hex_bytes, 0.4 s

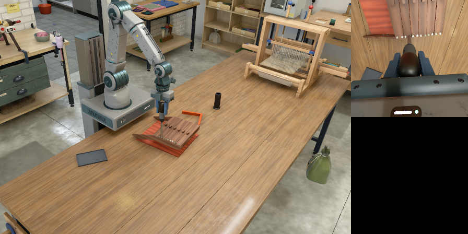R -31 868 1352, 0 100 -10, 86 -5 -50, 34. Base. Camera 1863, 2 55 83, 100 -4 0

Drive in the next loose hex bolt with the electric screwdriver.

80A7FB8618027F77FEC76800800800
